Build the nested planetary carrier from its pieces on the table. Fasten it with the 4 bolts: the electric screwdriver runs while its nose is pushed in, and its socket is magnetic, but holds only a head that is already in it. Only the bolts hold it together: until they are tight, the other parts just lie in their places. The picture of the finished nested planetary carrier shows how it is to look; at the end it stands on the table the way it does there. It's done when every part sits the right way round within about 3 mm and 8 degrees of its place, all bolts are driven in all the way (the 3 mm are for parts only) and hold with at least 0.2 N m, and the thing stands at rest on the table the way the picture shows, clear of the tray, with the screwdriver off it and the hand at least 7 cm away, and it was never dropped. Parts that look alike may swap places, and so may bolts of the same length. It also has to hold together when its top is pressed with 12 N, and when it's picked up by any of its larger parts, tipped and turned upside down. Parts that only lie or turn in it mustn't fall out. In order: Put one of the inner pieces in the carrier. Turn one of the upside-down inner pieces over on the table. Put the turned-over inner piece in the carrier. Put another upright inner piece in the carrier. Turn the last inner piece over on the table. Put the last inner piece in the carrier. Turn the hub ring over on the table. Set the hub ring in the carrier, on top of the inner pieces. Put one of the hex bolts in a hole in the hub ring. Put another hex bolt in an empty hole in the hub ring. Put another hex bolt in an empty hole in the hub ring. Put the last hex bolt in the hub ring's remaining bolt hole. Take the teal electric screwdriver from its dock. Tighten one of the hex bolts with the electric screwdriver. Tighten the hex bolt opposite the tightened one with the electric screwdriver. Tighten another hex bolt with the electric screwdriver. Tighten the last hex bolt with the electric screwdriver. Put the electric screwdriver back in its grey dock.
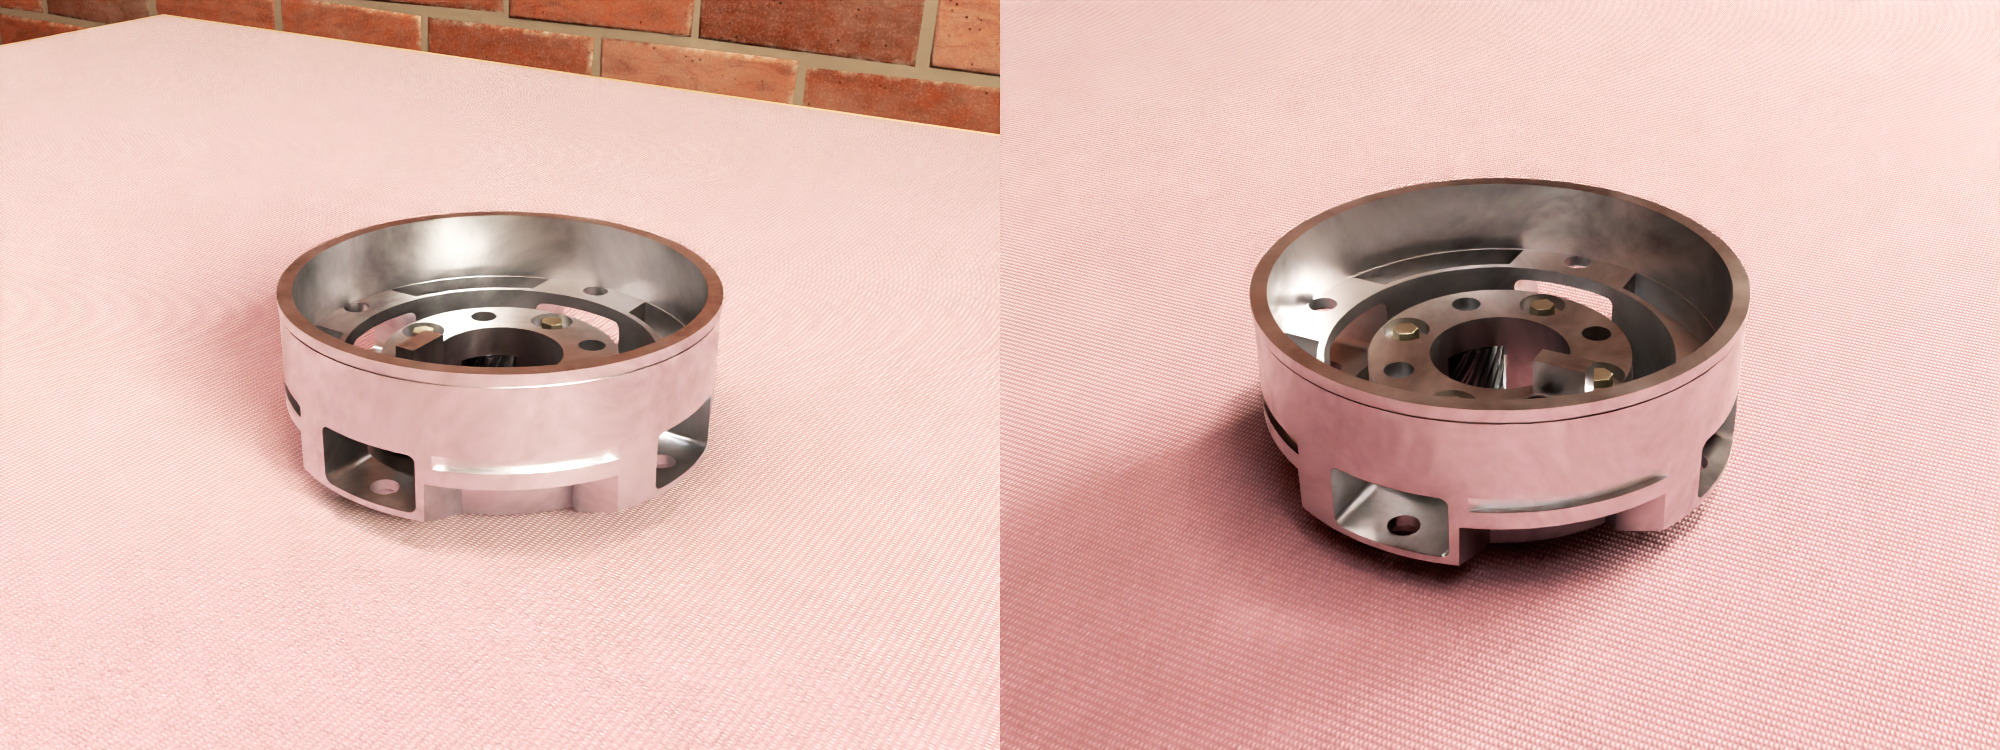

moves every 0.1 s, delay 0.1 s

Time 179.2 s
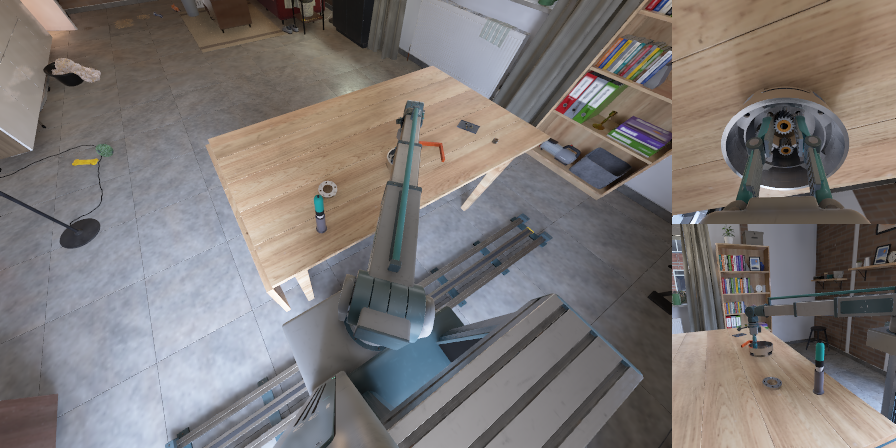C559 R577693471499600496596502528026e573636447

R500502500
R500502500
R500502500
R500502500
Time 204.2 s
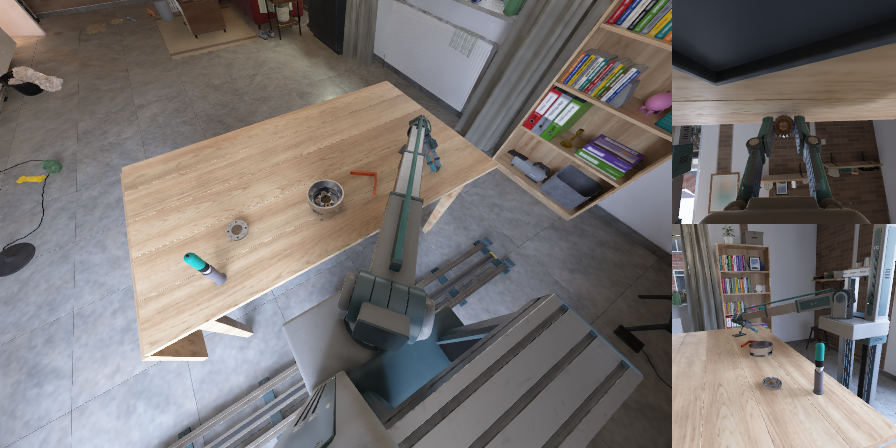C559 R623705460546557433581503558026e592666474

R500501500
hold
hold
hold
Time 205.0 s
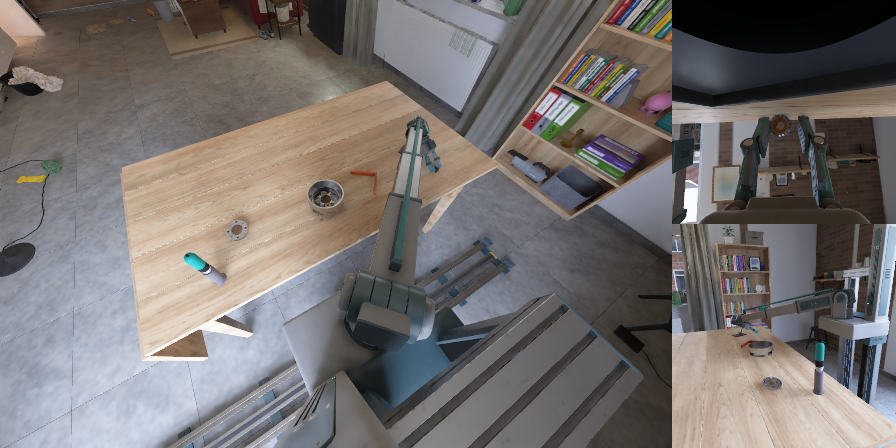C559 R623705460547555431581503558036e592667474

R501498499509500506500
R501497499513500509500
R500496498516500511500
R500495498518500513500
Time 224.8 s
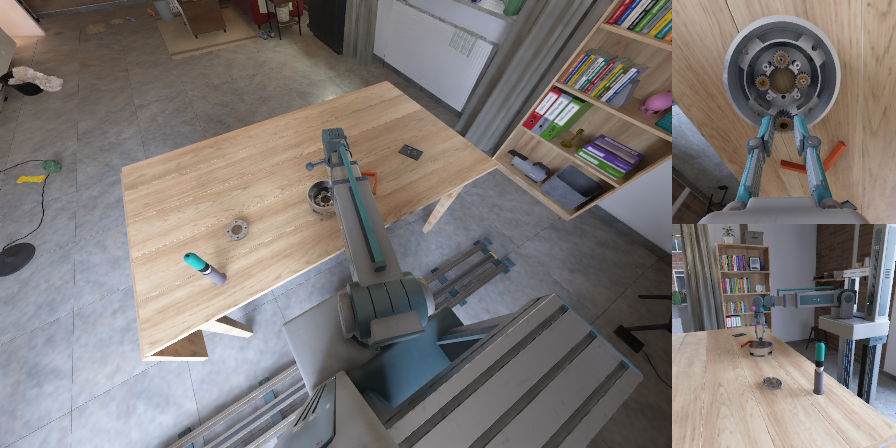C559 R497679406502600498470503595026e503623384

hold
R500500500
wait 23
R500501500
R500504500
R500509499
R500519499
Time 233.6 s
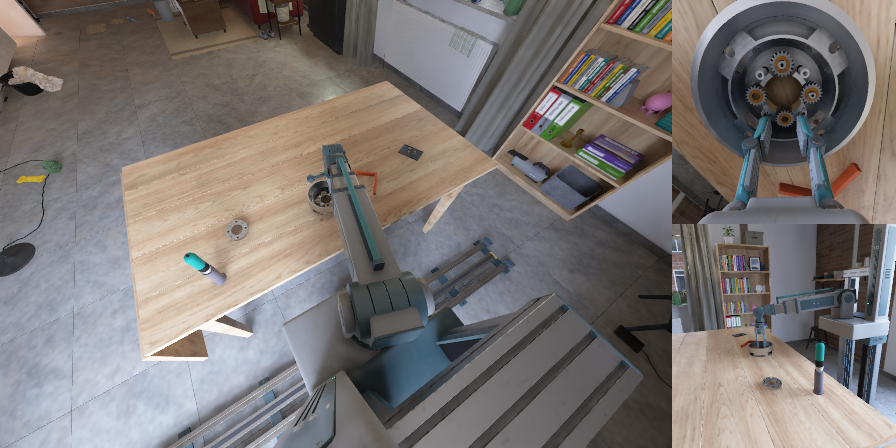C559 R496692405502600498469503595033e503633384

R480469493500501500508
R466479487
R452488482500500500504
R442494478
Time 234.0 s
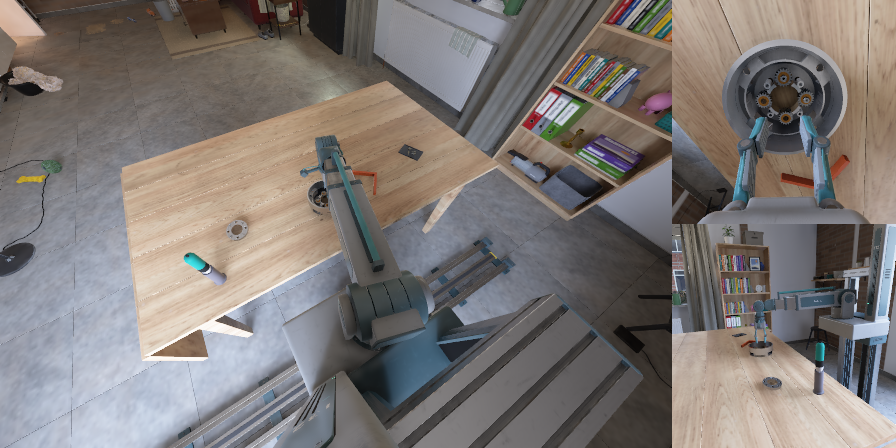C559 R487684402502600498470502595046e495627381

R437496475500500500505
R435497475
R435498474500500500504
R435498474
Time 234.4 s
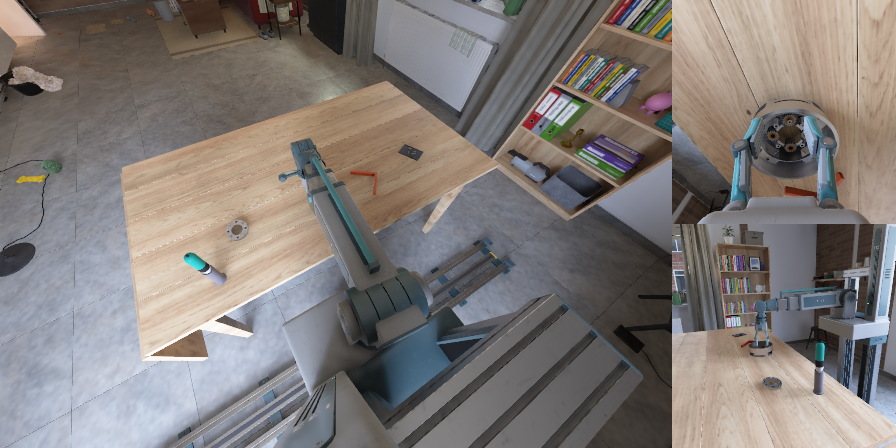C559 R467683394503600498470502595057e479626374

R434497474500500501503
R434497474
R434497474500500501505
R434498473
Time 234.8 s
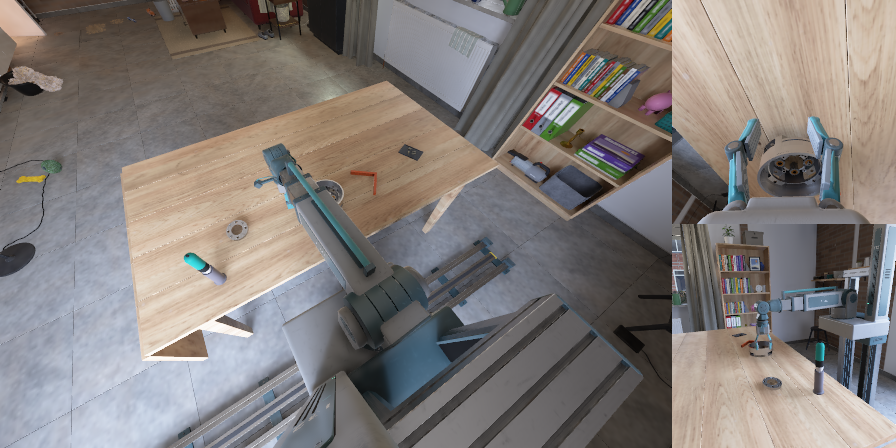C559 R446682385503600499470502595067e461625367

R434498474499500501503
R434498474
R434499473499500501505
R433500473
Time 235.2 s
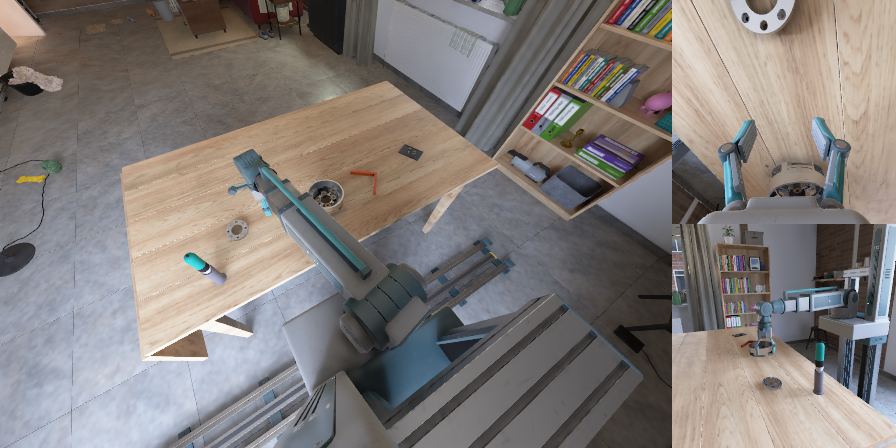C559 R425681377503600498470502595077e443625361

R433501472500500500500
R437500474500500500503
R444500477500500500504
R456500483
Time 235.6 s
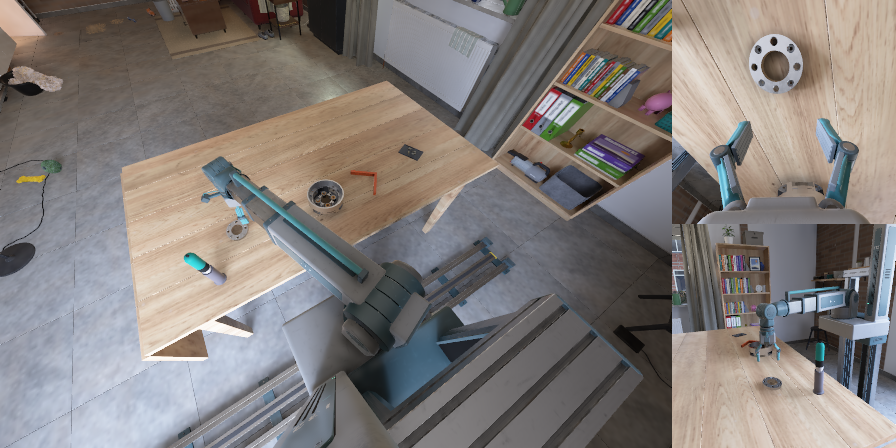C559 R405681368503600499470502595080e425625355

R469500488
R481500492
hold
R496500498
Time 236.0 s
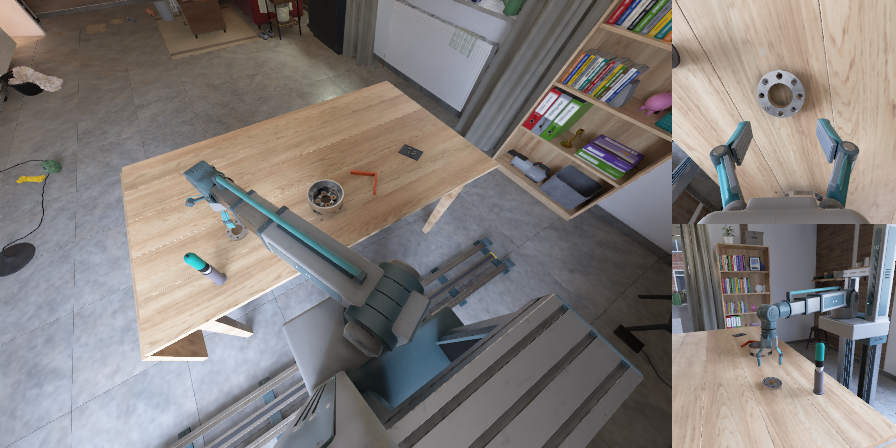C559 R397681365503600499470502595080e418625353

hold
hold
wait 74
R500500500500501500500
R500501500501503500504
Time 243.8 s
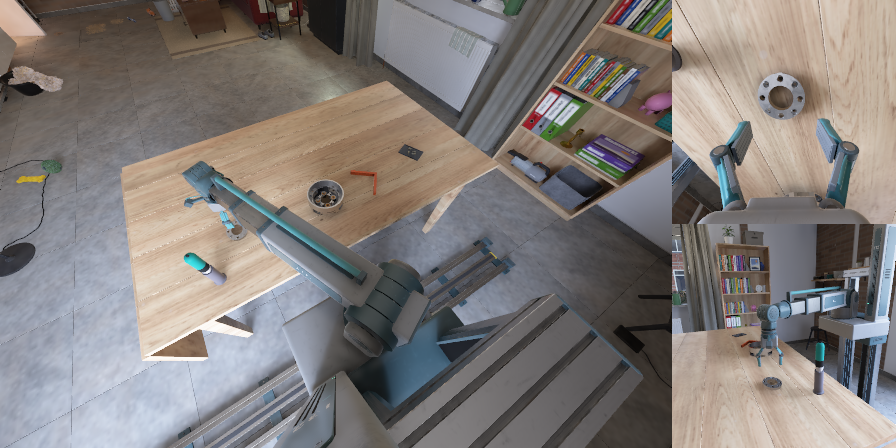C559 R396681365503600498470502595080e417625353

R500502500502507500500
R500503500503511500500
R500503500503516501497
R499504500504520501500
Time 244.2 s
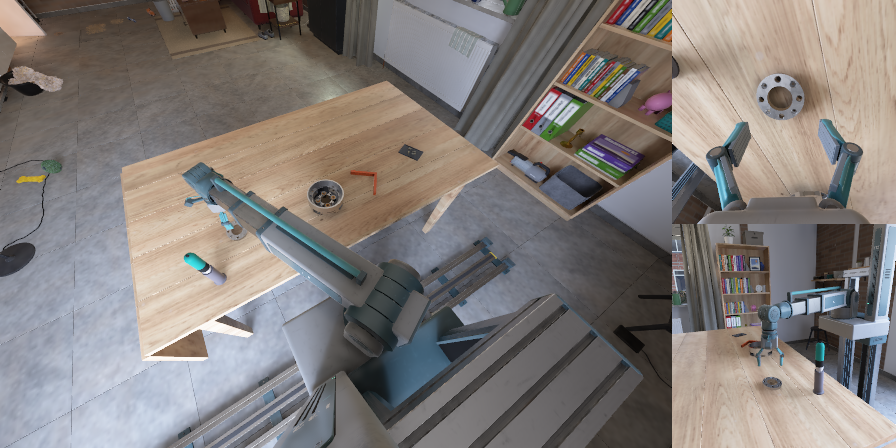C559 R396682365502600501480500598084e418626352

R499505499505522501500
R499505499506524501503
R499506499506524501500
R499506499506525502504
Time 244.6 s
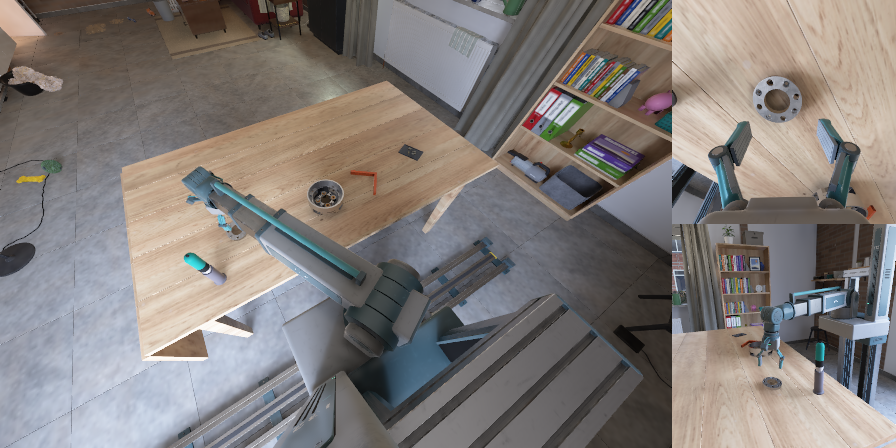C559 R395684365502600506506494600085e417627348

R499507499506524502500
R500507499506524503500
R500507499506524503500
R500506500506525504500
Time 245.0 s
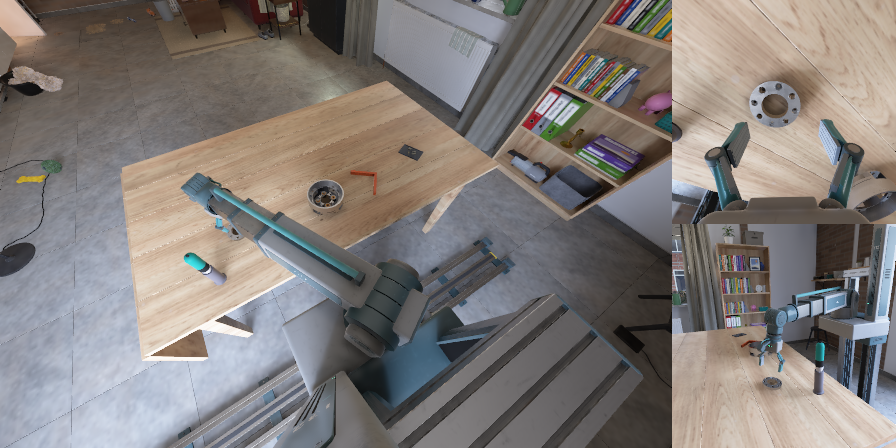C559 R394686365502599512532488594086e417629345

R499506499506525504500
R499506499506524504503
R498506499506524505500
R498506500506524505505
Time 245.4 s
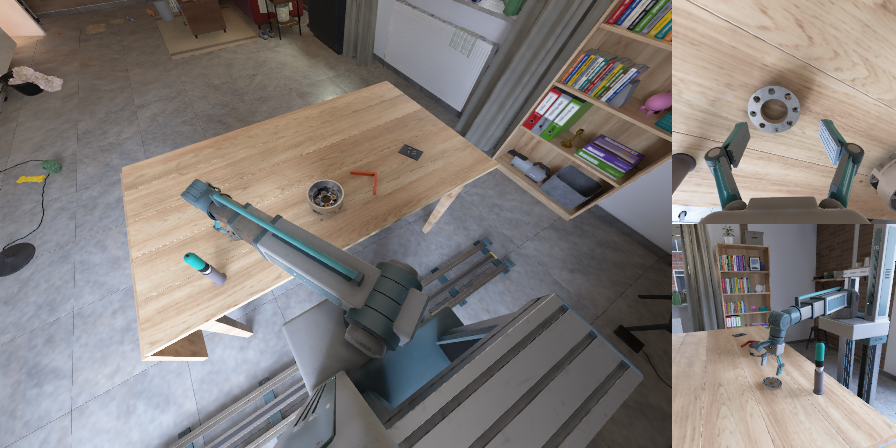C559 R394688366501598518557484581089e417632342

R499506500506524506500
R499506499506524506500
R499506499506523506500
R499506499506523506500
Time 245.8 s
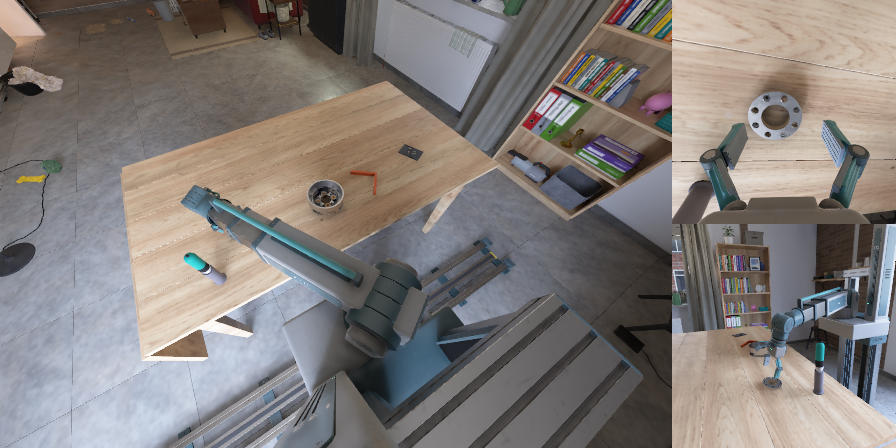C559 R393690366501597525577484561091e417634338

R499506499506523507500
R499506500506524507503
R499506499506524508500
R500506499506523508504
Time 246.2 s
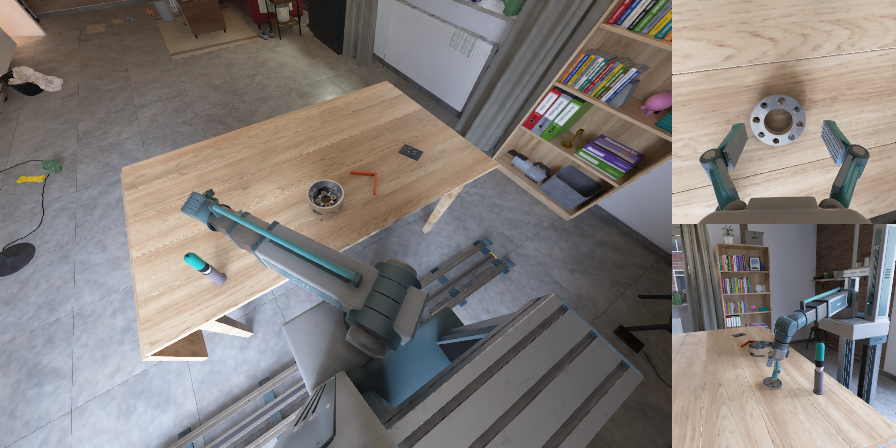C559 R393692367501595531592487538091e416636335

R499506499506523508500
R499505499506522509500
R499505499506521508500
R500505500505519508500
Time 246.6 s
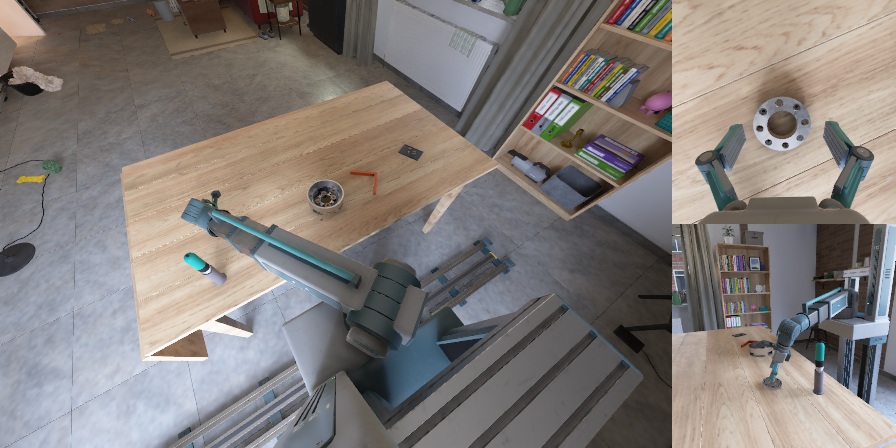C559 R393693367500593537599495513095e416639332

R500507500504515506500
R500510500503511505500
R500514499
R500515499
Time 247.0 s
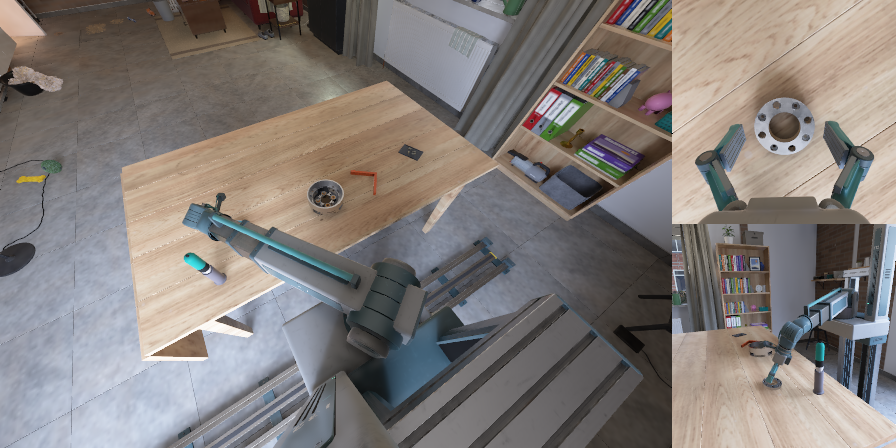C559 R393696367500591540600500499095e416642331

R500512500
hold
hold
R500501500
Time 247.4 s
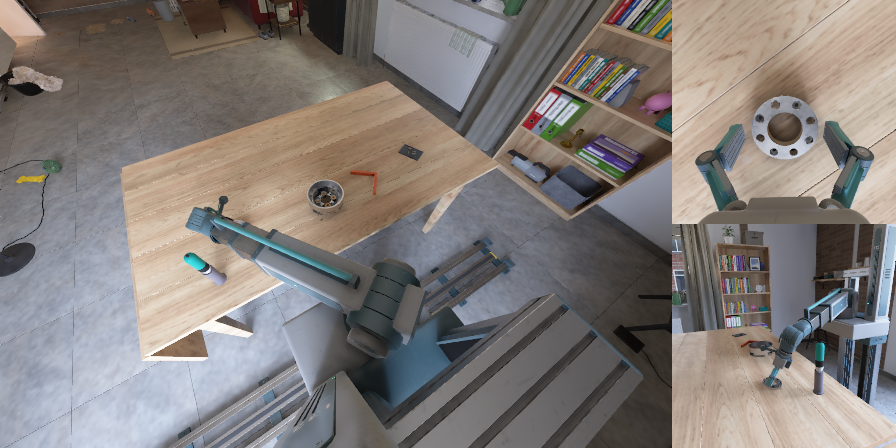C559 R393699367500591541600501498095e416645331

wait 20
R500502501
R501504501
R501506501
R501507500
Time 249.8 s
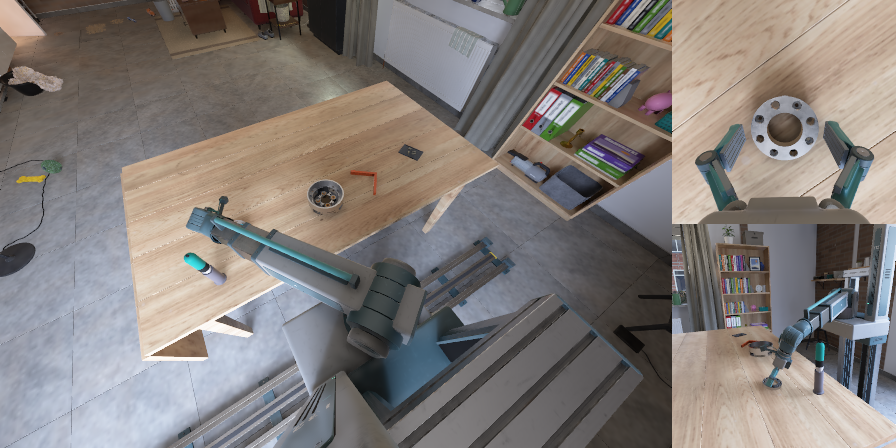C559 R393699367500591541600501498095e416645331

R500507500
R500508500
R500507500
R500507500
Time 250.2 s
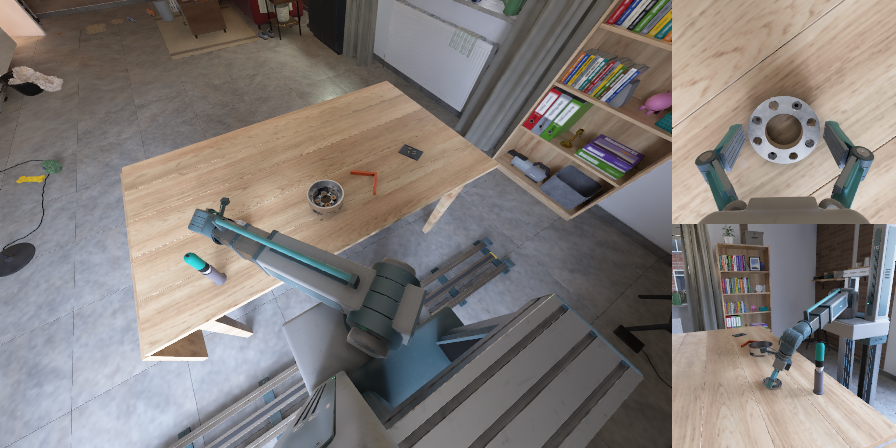C559 R393702367500591541600501498095e416647331

R499506500
R499506500
R499505500
R500505500
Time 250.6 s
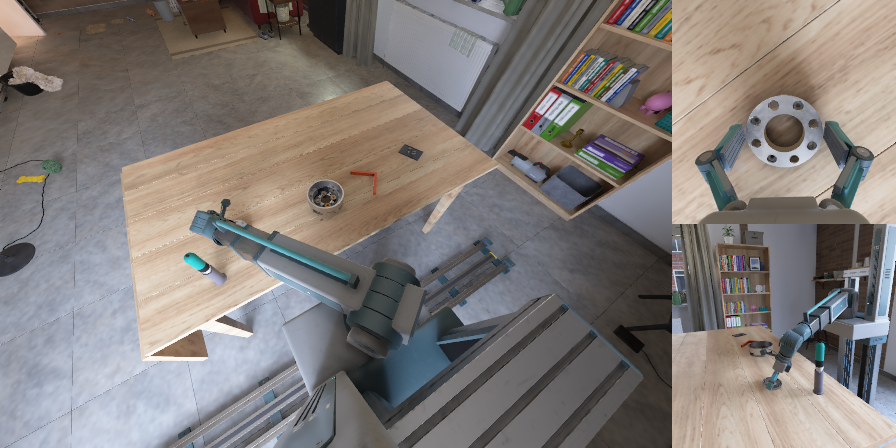C559 R393704367500591541600501498095e416649331

hold
hold
hold
R500500500500500500481
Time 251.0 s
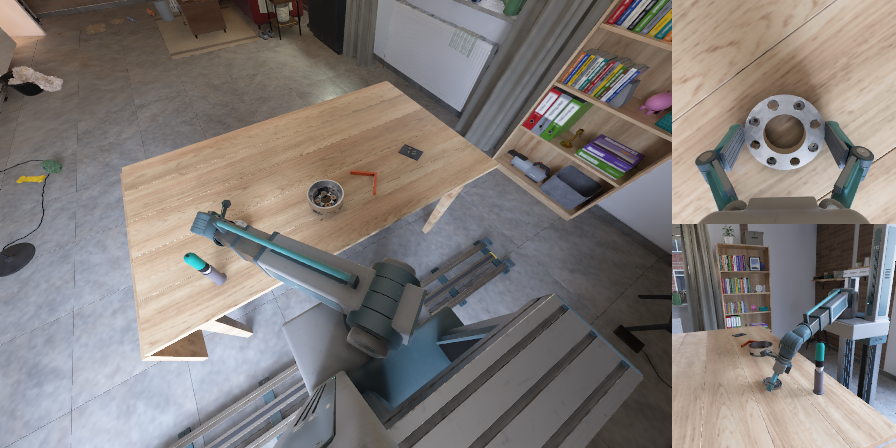C559 R393705367500591541600501498095e416650331

hold
hold
hold
hold
hold
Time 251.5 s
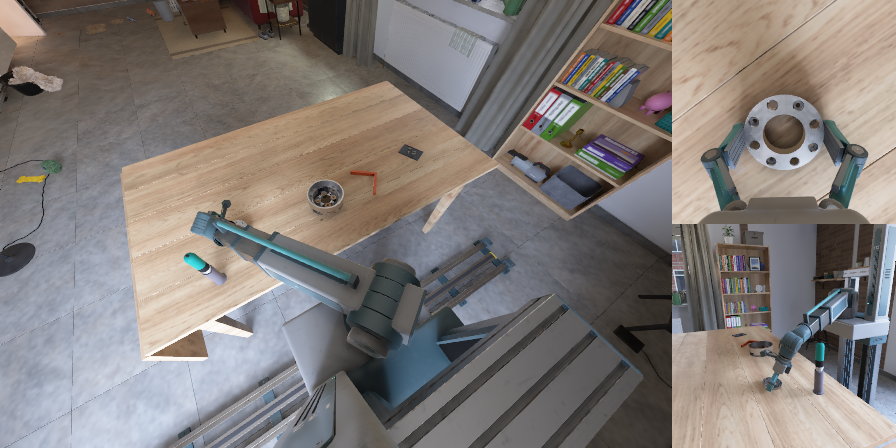C559 R393705367500591541600501498090e416650331

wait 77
R500499500
R500495500499500500500
R500488501497500501500
R501478502495501501500
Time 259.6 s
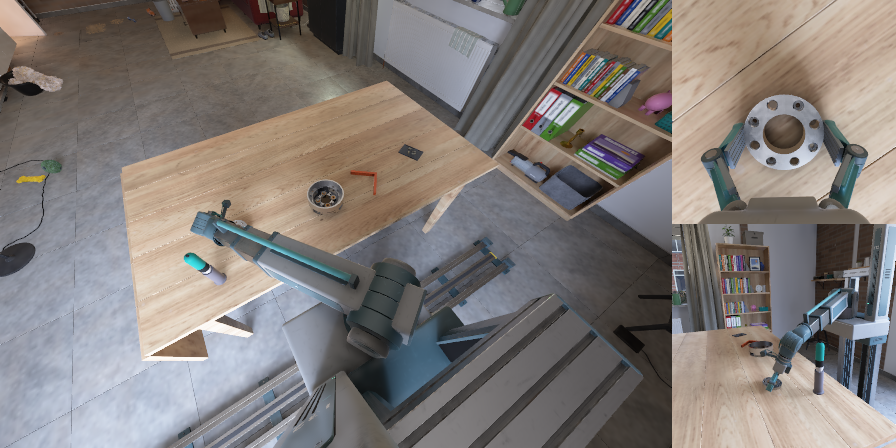C559 R393704367500592540600501498089e416648332

R502471503492501502500
R501472504489502504500
R501478506487503507500
R500487507485505511500
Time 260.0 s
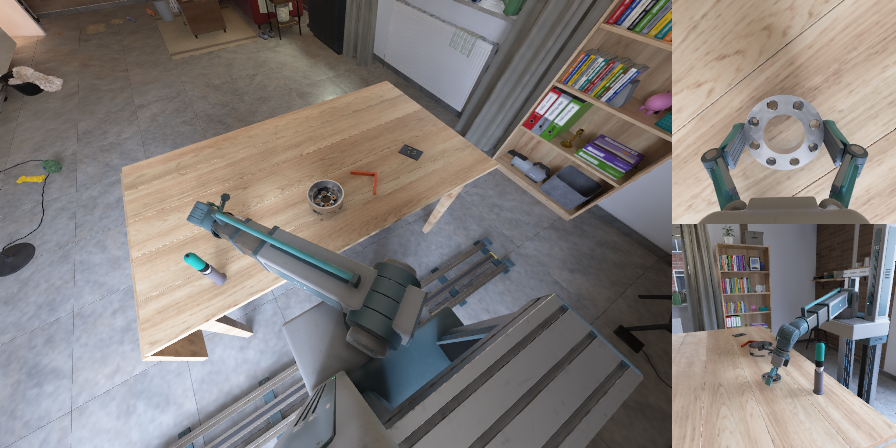C559 R394696369498595532600503497089e418640337

R501494508483506513500
R501497508482507514500
R501499508481507514500
R501499509481508514500
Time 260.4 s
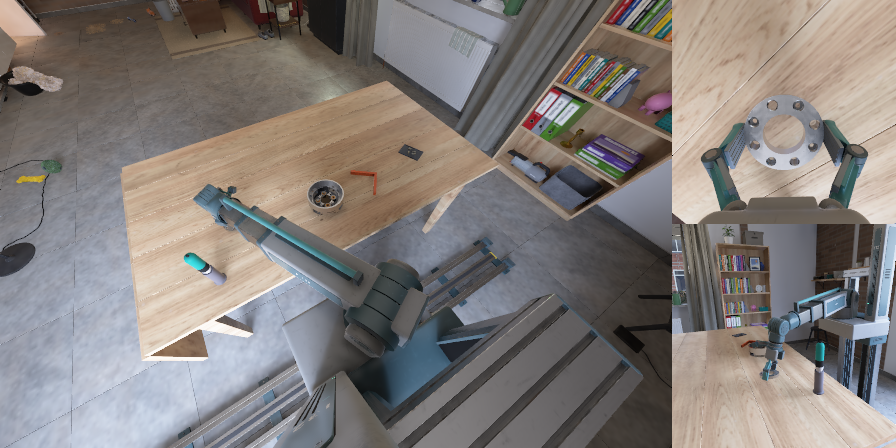C559 R394694372486598514598515488089e424637348

R501499509481508514500
R501499509480508513500
R501499509480507513500
R500499509479507512500
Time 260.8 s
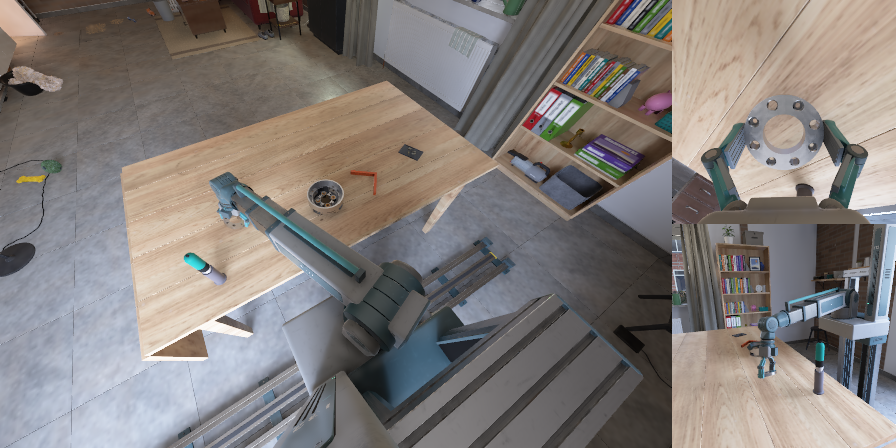C559 R395694375472596495593526475089e430638360

R501498509479507512500
R500498509479507511500
R501498509478506511500
R500498509478506510500
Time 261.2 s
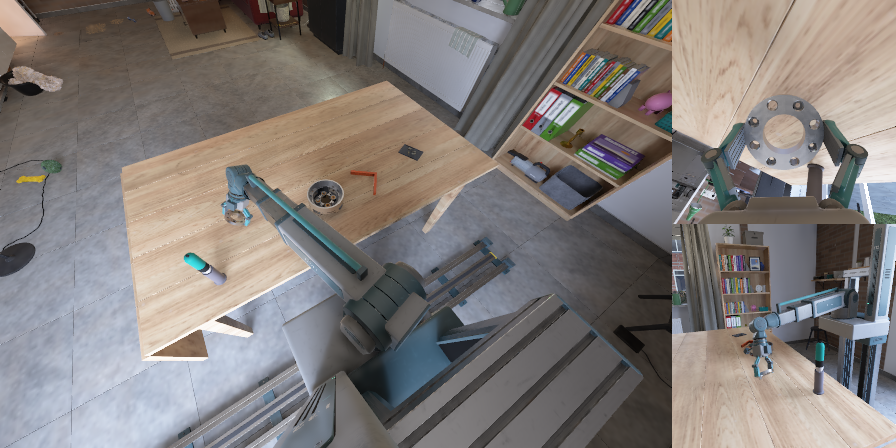C559 R395694378459588476587530462089e436642372

R501498509478506510500
R502498509478506510500
R502498510478506510500
R502498510477505509500
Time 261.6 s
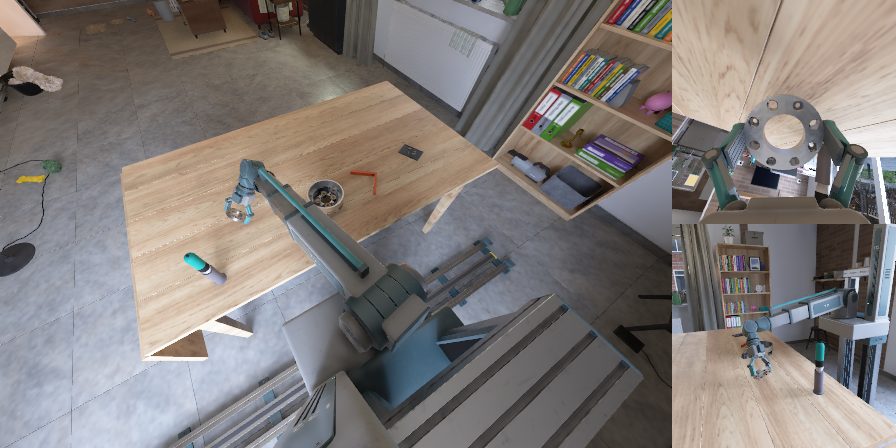C559 R396694381448575459581528449089e441648383

R502498510477505508500
R502498510477504508500
R502499510476504508500
R502498510476503508500
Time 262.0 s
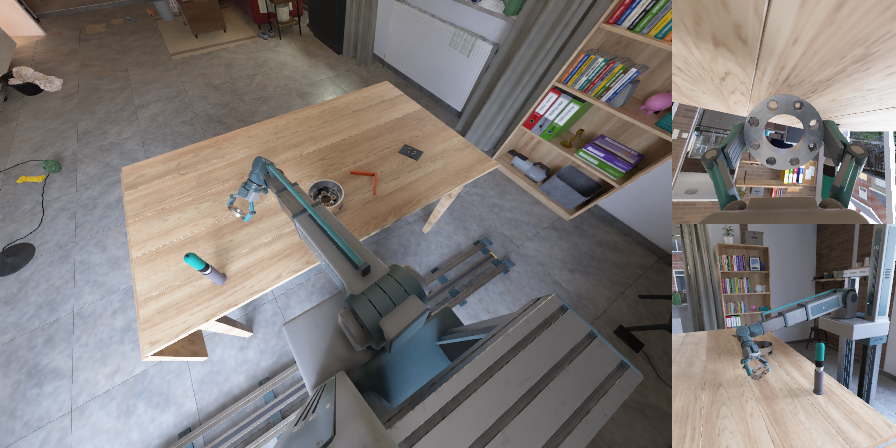C559 R397695384439557445576520438089e445656394

R502498510477502508500
R502498509478502507500
R502498508480501506500
R502500506484501504500
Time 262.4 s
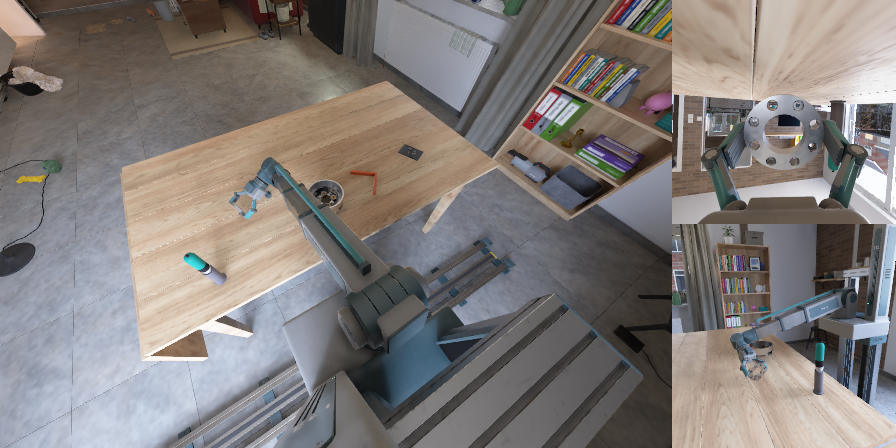C559 R397695387434537435573510432089e447666402

R502503505488501503500
R501507503493501502500
R501509501
R500508500498500501500
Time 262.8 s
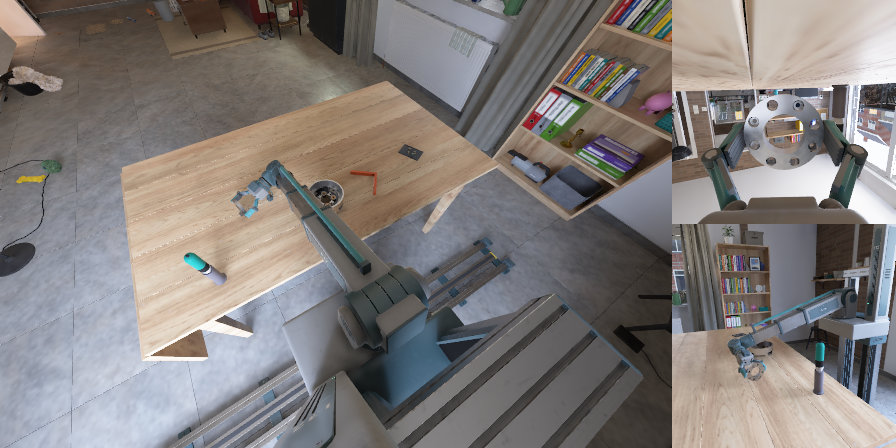C559 R398697389432526431572503430089e448672405

R500504500
hold
hold
hold
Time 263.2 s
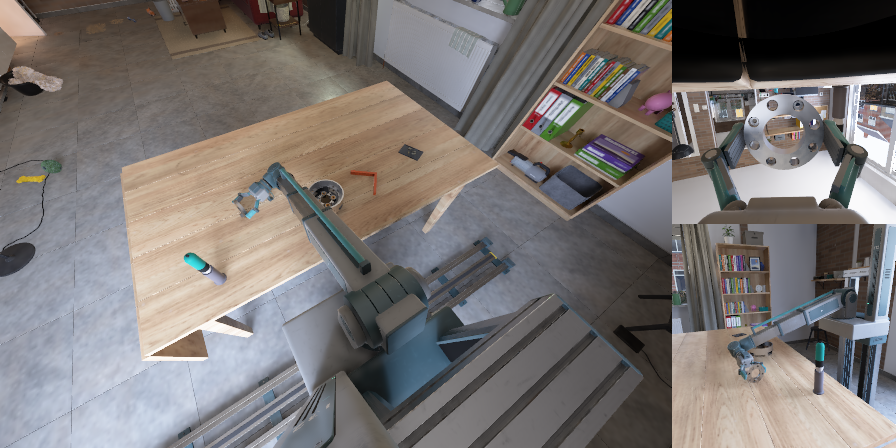C559 R398698389432524431572503430089e448674405

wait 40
R500501500
R500503500
R500504500
hold
R500503500
hold
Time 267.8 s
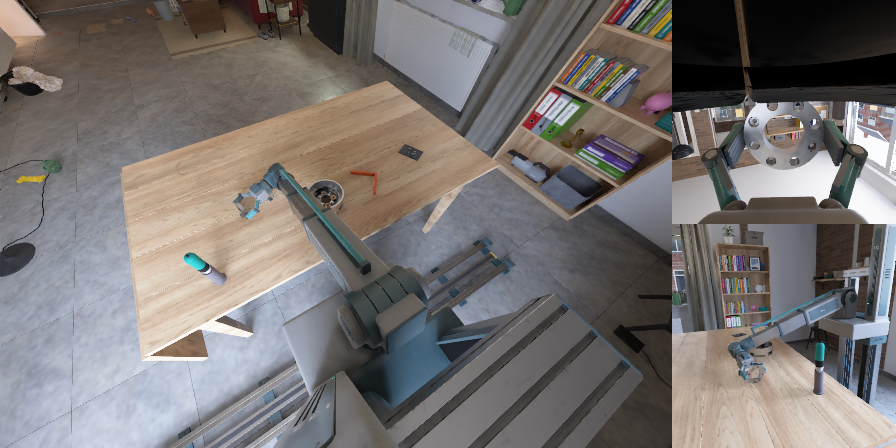C559 R398699389432524431572503430089e448675405

R500502500
R500502500
R500502500
R500502500
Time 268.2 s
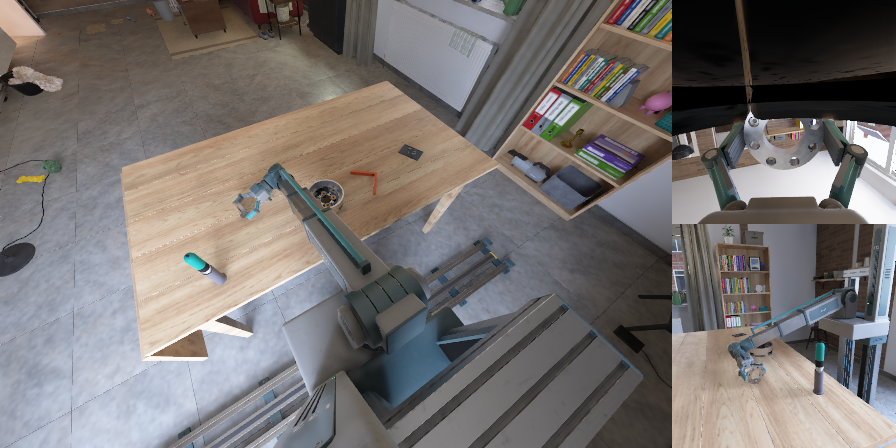C559 R398700389432524431572503430089e448675405

R500502500
hold
R500500500
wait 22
R500500500500500500514
hold
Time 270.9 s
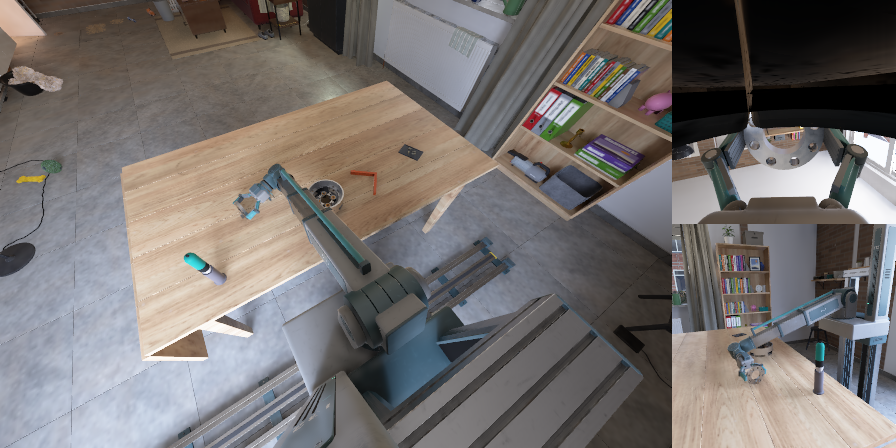C559 R398700389432524431572503430089e448676406

hold
hold
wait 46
R500500501501500499500
R501499502503500498500
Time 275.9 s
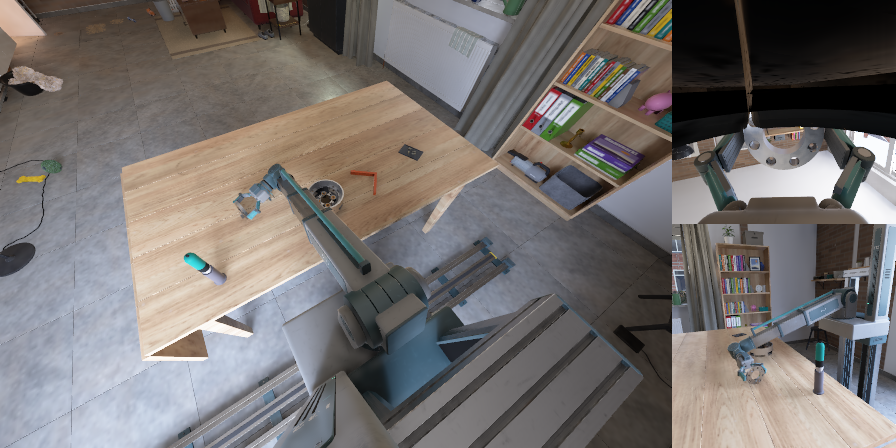C559 R398700389432525431572503430096e448675406

R502499503505500495500
R504498505508500492500
R505496505511500489500
R505495506514500487500
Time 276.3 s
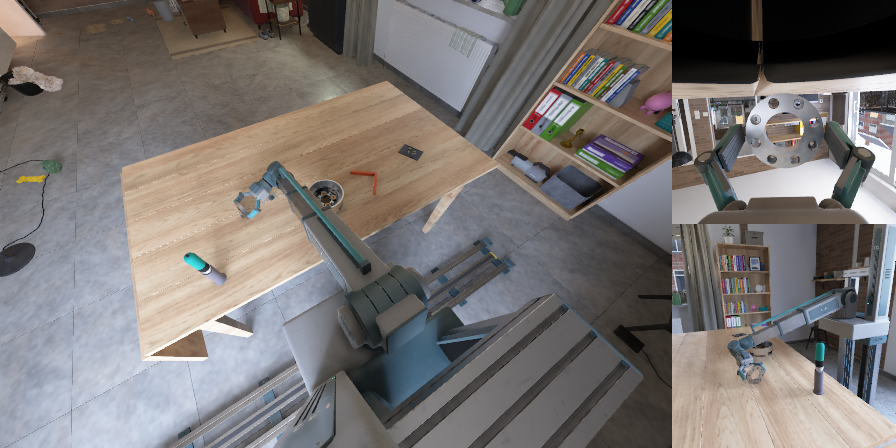C559 R399699390434535433572503431096e448670405

R504494504516500485500
R503494504517500483500
R502495502518500483500
R502495501518500483500
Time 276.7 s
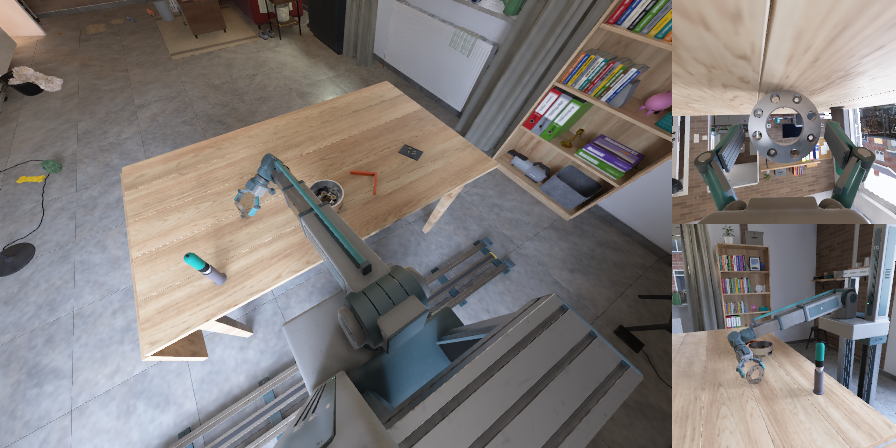C559 R400697392442557441573503431096e445657402

R501495500518500483500
R500495499518500483500
R498495497518500483500
R497495497518500483500
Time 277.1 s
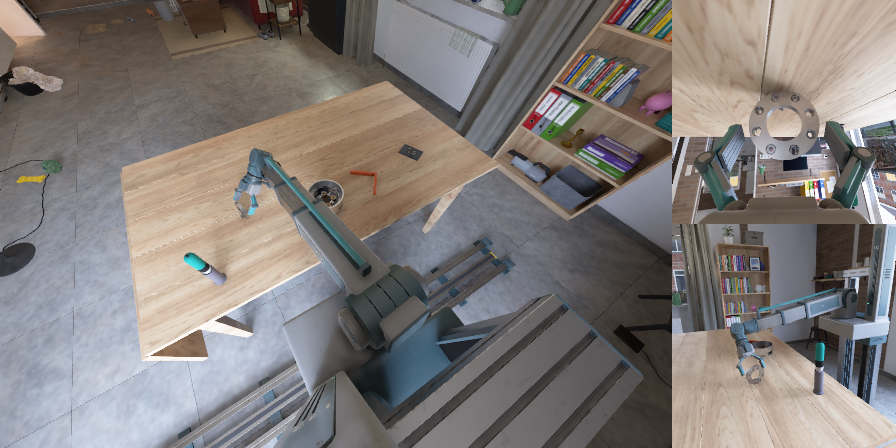C559 R400695391455577455573503432096e439646394

R497496497518500483500
R498497498518500483500
R498498497518500483500
R497498497518500483500
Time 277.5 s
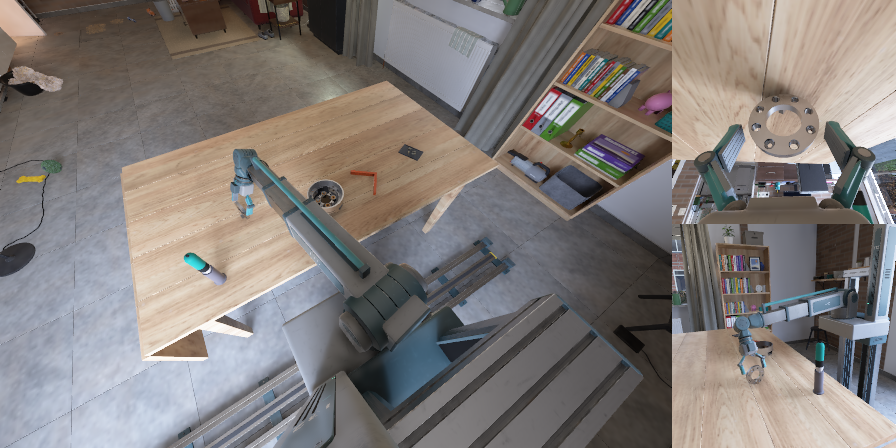C559 R399693390471591472574503433096e431639385

R497499496518500483500
R496499496519500483500
R496499496519500483500
R496499496518500483500
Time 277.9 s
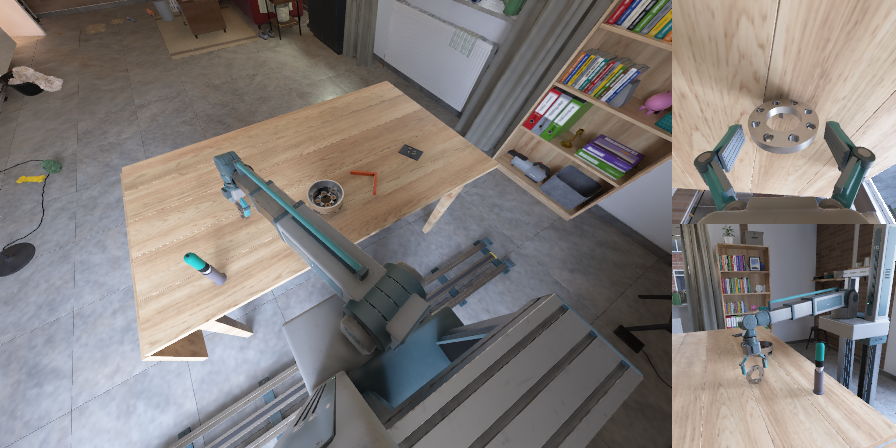C559 R398693389489599491574503433096e421635374

R496501496518500483500
R496502497518500483500
R495503497518500483500
R495503497518500483500
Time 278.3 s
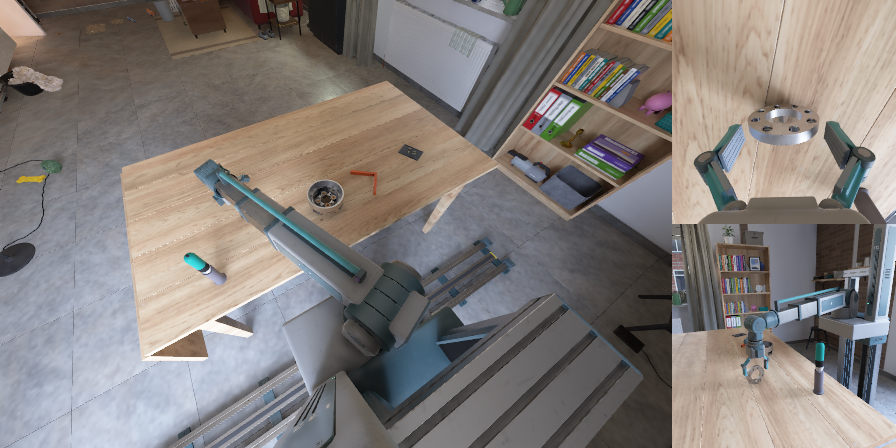C559 R397693388507599511575502434096e411635363

R496504497518500483500
R497504498518500482500
R498505498518500483500
R499505498518500483500
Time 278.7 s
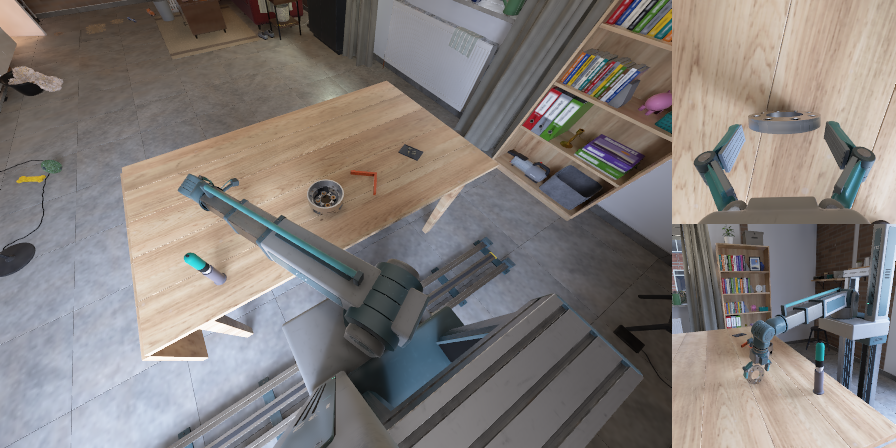C559 R395694386526592530575501434096e401640354

R499505498516500485500
R499504499514500487500
R499504499510500490500
R499502500507500493500
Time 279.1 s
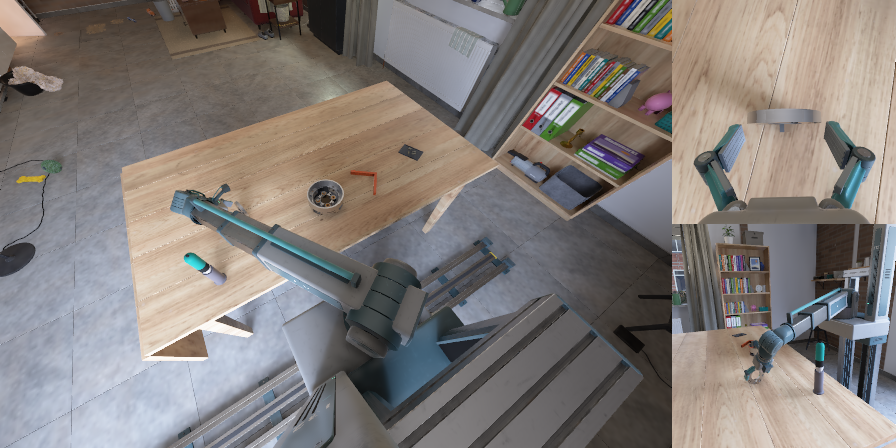C559 R395695386539581544575500434096e394647347

R499501500504500496500
R500501500
R500501500501500499500
hold
